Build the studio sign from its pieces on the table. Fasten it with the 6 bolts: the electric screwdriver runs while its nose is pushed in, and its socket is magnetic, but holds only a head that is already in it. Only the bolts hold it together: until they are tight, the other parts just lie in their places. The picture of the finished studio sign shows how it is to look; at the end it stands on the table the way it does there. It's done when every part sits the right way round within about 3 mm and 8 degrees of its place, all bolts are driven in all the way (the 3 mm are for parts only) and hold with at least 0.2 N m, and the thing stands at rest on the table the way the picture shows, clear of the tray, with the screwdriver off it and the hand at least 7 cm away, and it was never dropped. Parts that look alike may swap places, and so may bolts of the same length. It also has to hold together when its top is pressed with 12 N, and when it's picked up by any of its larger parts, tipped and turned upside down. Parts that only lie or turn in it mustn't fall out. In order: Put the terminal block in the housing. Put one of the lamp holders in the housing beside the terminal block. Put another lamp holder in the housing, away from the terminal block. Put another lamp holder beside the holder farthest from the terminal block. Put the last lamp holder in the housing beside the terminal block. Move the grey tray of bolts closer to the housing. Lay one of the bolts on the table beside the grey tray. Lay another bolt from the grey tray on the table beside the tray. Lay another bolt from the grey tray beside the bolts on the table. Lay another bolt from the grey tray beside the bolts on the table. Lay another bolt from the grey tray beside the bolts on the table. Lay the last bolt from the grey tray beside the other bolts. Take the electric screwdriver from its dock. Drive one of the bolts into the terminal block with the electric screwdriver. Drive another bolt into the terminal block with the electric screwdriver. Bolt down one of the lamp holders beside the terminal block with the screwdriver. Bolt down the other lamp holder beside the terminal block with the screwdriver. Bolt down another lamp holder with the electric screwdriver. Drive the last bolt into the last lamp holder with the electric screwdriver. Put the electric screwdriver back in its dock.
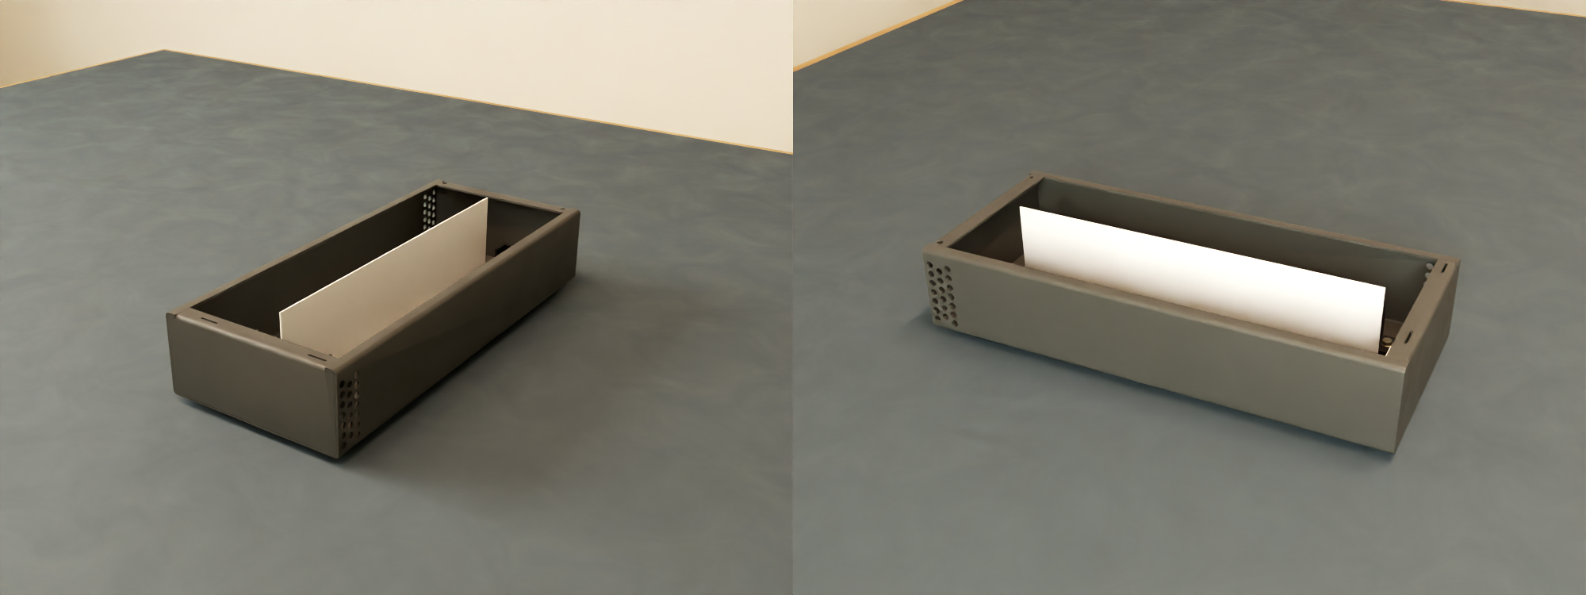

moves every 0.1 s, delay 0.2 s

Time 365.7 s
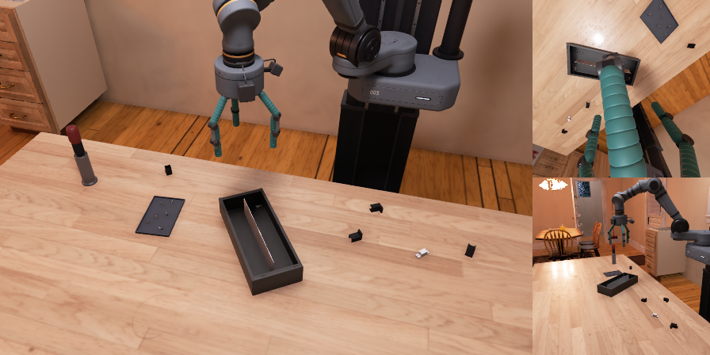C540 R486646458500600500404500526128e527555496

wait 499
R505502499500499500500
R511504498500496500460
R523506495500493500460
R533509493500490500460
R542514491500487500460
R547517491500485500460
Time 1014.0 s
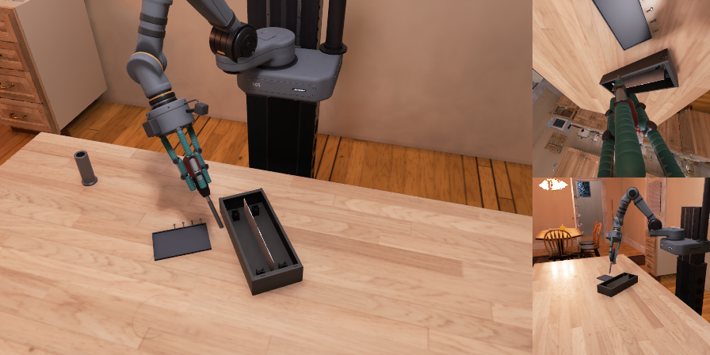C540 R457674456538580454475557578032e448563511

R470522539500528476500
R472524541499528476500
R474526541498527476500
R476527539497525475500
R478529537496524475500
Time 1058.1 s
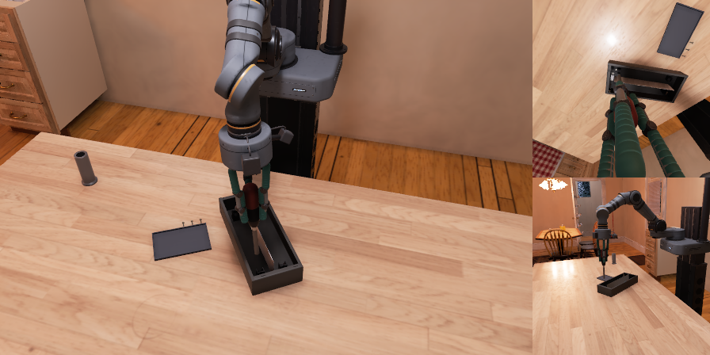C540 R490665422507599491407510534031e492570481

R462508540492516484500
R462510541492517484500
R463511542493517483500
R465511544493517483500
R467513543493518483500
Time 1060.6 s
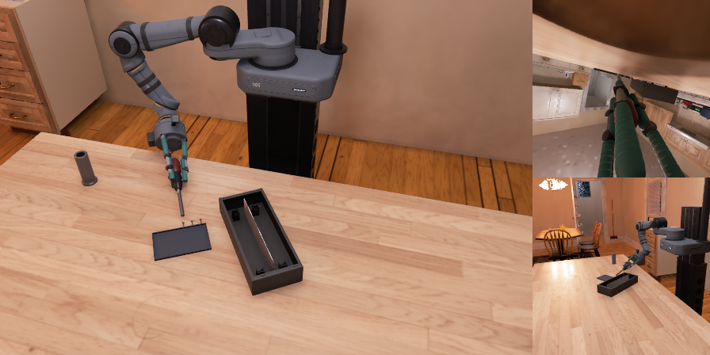C540 R432710501522530407545581537031e395633572

hold
R500499500499500500500
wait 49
R501500499
R502501497
R502502495
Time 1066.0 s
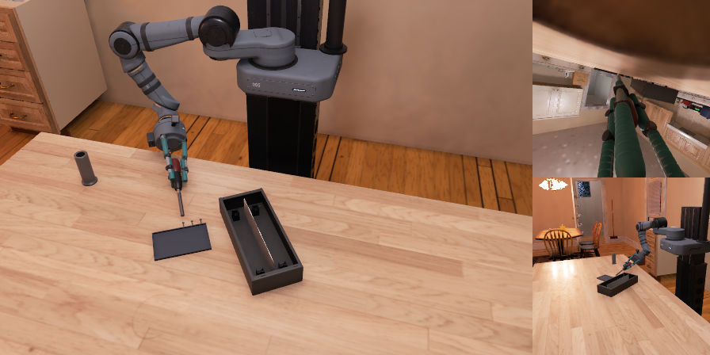C540 R432710501522530407545582537031e395633572

R502502493
R501502492
R501502493
R501502494
R501501495501500500500
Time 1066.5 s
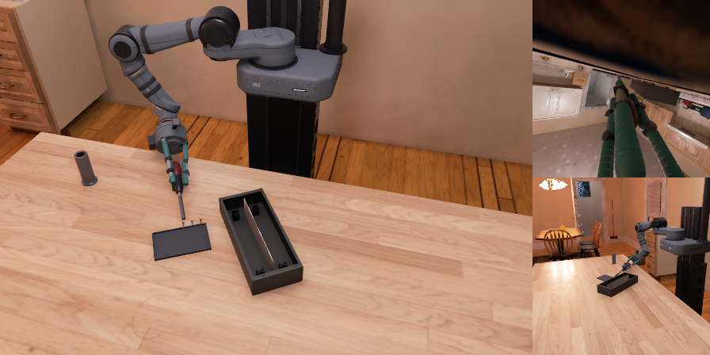C540 R433711498523529407545582537031e395635569

R501500494
R501499494
R501500495
R501500496
R501500497
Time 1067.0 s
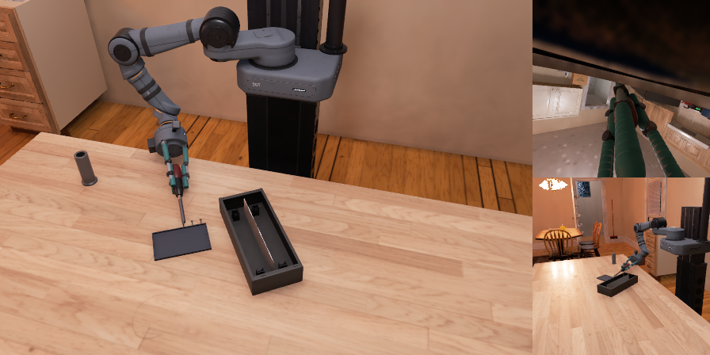C540 R434711495523529407545581537031e395635565

R501500497
R501500497
R501500496
hold
hold
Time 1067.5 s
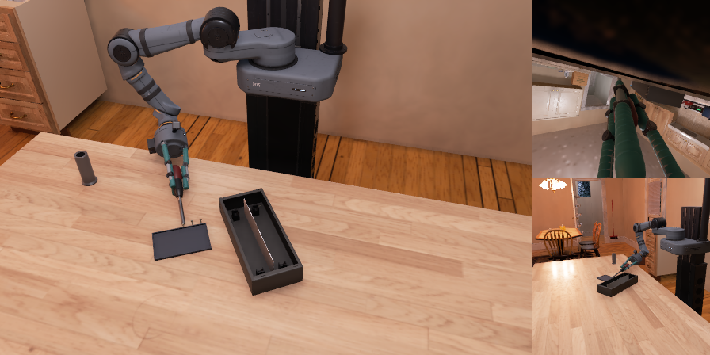C540 R434711494522530407545581537031e395635564

R501500498
R500500500
R499499504
R498498508
R497497512
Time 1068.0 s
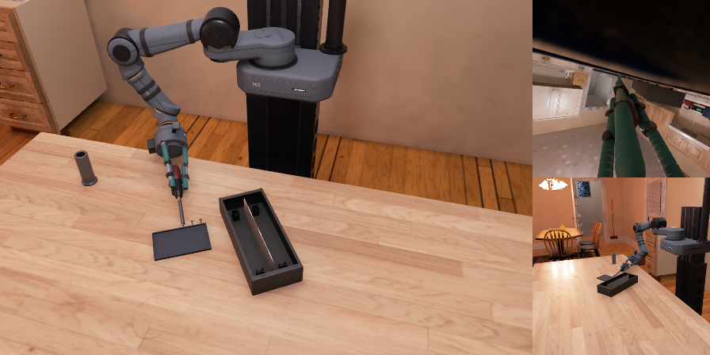C540 R434711494522530407545581537031e395635564

R498497512
R499498508
hold
hold
hold
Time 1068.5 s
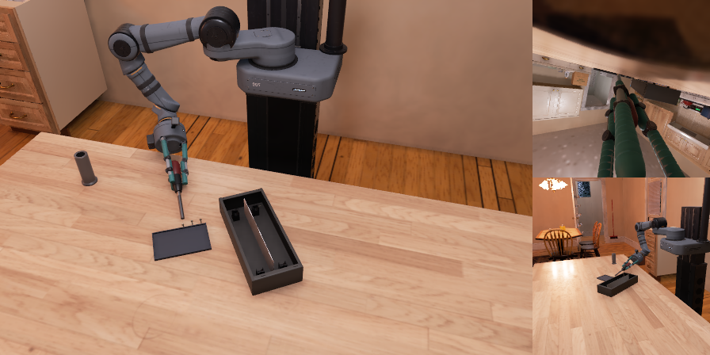C540 R433710499522530407545581537031e395633570

hold
hold
hold
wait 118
R497498501500499500500
R493495502500496500500
